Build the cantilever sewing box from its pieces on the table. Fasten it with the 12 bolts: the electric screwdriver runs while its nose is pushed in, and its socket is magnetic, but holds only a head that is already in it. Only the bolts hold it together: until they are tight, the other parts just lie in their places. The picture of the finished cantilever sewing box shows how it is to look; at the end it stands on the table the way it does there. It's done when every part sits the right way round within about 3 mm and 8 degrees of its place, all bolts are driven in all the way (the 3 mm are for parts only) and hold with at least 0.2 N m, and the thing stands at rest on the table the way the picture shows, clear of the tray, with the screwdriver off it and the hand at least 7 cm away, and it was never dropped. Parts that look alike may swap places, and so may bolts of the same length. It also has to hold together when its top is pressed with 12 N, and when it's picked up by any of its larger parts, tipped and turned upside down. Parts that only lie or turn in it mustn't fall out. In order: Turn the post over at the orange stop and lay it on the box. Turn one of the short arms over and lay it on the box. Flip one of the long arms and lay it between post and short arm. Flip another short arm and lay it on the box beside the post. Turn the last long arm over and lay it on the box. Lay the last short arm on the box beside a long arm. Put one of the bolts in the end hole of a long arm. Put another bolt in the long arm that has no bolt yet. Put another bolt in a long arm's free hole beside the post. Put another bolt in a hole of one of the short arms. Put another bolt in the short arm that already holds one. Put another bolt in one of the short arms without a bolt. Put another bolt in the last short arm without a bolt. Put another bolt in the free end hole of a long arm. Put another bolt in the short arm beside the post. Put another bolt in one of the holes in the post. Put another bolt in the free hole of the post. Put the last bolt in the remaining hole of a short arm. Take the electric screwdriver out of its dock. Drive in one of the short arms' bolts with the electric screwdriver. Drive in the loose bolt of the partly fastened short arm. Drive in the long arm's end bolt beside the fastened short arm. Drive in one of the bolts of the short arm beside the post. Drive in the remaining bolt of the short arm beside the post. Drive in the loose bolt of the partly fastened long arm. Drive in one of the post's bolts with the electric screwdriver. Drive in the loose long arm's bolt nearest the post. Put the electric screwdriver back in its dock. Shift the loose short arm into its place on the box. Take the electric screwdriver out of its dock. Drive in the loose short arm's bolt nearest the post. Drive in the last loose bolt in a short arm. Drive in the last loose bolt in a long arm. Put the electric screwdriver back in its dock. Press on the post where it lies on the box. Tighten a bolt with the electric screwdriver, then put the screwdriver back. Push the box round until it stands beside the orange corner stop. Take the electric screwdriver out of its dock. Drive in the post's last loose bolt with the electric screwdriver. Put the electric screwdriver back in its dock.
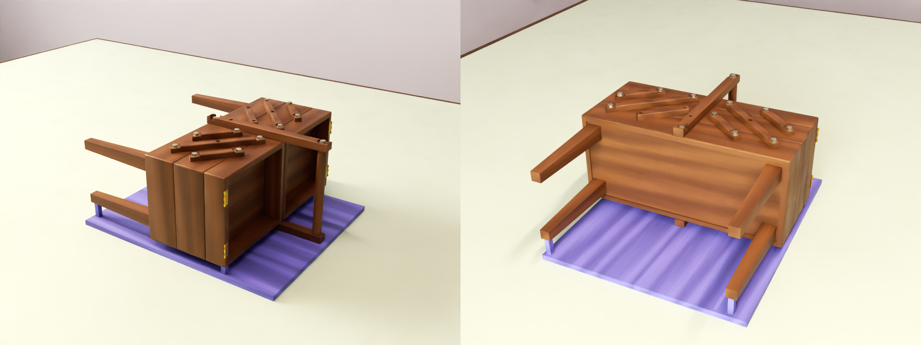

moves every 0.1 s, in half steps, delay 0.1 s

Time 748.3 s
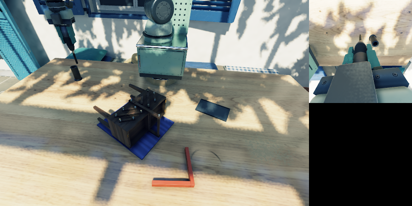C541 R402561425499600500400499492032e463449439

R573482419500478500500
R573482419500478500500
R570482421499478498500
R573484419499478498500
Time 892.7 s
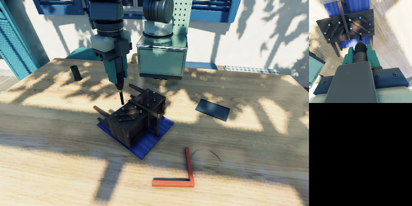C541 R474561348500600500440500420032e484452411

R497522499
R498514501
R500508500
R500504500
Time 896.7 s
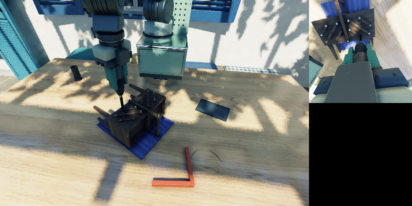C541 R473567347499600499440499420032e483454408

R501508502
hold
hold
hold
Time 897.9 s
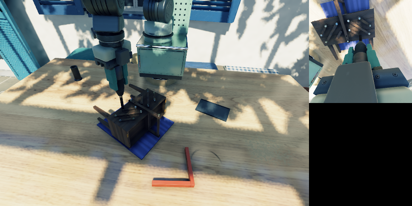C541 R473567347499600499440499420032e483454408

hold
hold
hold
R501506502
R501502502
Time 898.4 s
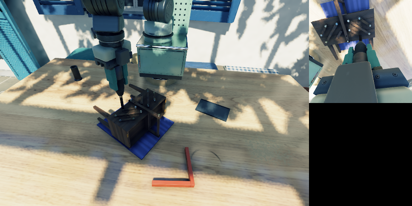C541 R473567347499600499440499420032e483454408

R501500502
R501498502
R501496502
R500496500
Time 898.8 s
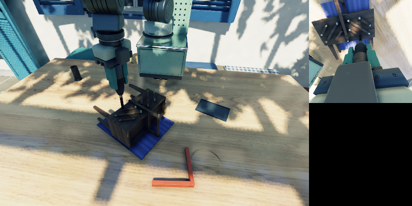C541 R473566347499600499440499420032e483454408

R500494500
R499492498
hold
hold
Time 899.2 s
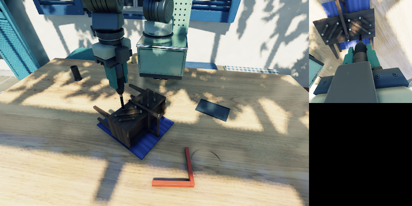C541 R473565347500600500440500420032e483454408

hold
hold
hold
hold
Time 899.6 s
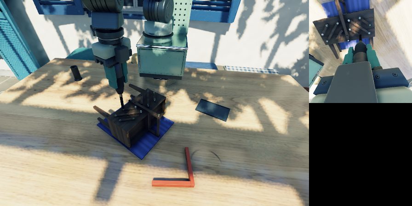C541 R473565347500600500440500420032e483454408

R500496500
R500490500
R500484500
R500476500
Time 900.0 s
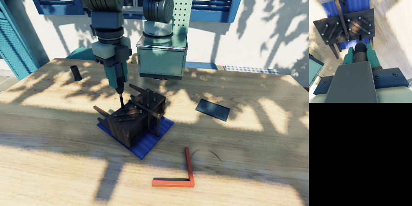C541 R473565347500600500440500420032e483453409

R502474499
R502476499
R502484499
R502490499
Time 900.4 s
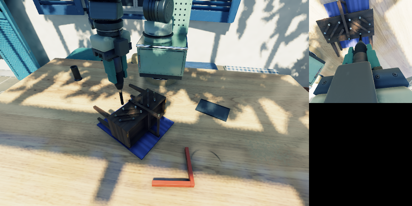C541 R473560347500600500440500420032e484452411

hold
hold
hold
hold
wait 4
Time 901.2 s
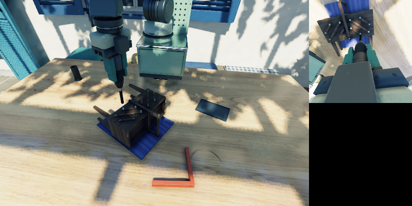C541 R474559347500600500440500420032e484451411

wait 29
R500502500
R500508500
R499518503
R498526504
R497526502
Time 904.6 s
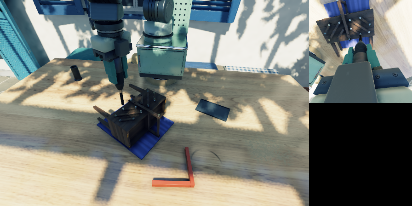C541 R474562348500600500440500420032e484452411

R498518501
R500510500
R500506500
R500504500
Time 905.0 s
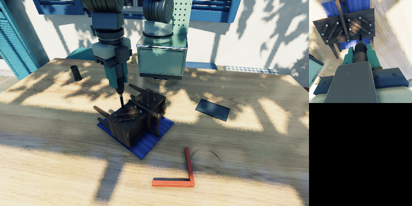C541 R473566348499600500440500420032e483453409

hold
hold
hold
hold
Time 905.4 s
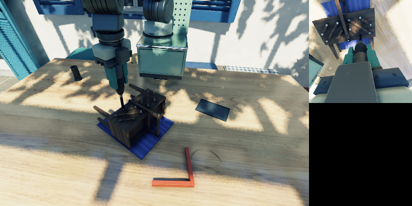C541 R473566348499600500440500420032e483454408

R500500500
hold
hold
hold
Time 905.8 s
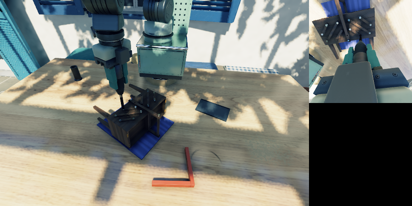C541 R473566348499600500440500420032e483454408

hold
hold
hold
hold
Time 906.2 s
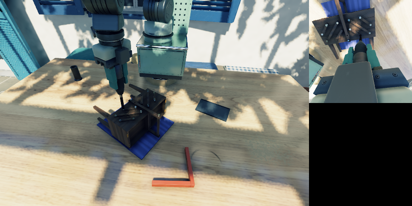C541 R473566348499600500440500420032e483454408

hold
hold
hold
hold
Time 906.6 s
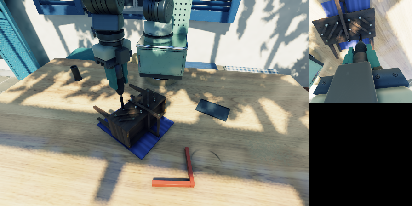C541 R473566348499600500440500420032e483454408

hold
hold
hold
hold
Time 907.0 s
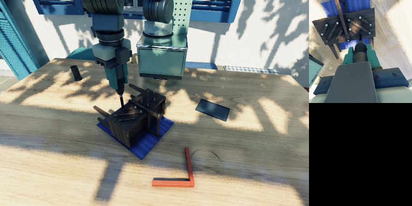C541 R473566348499600500440500420032e483454408

hold
hold
hold
hold
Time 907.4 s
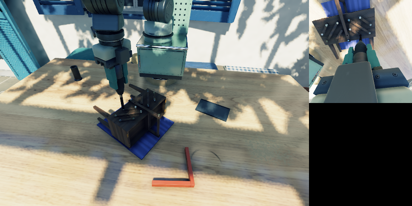C541 R473566348499600500440500420032e483454408

hold
hold
hold
hold
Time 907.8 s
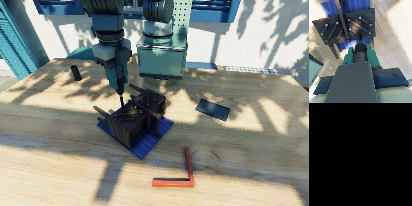C541 R473566348499600500440500420032e483454408

R502502499
R502506499
R500510500
R500510500
